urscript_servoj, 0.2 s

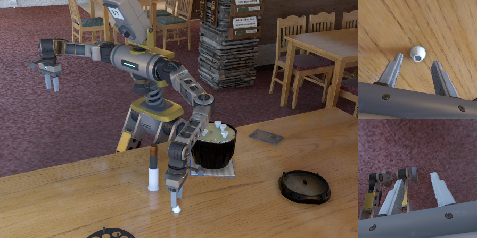R joints 88 64 -69 118 99 -108 50, 370 -271 242, 0 0 -100, 8 -100 0, 46. L joints 68 69 -78 54 89 -78 97, 435 587 49, 0 0 -100, 93 37 0, 50. Torso joints 365. Base. Camera 1393 1399 991, -69 -58 -44, -65 76 2
servoj([1.5349, 1.1215, -1.1990, 2.0543, 1.7241, -1.8804, 0.8716]) # right
rq_move(149) # right
servoj([1.1842, 1.2020, -1.3594, 0.9454, 1.5454, -1.3657, 1.6846]) # left
rq_move(140) # left
set_torso([0.365])
set_base([0.000, 0.000, 0.0000])

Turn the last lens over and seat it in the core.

servoj([1.1691, 1.1936, -1.3596, 0.9330, 1.5491, -1.3499, 1.6796]) # left
rq_move(154) # left
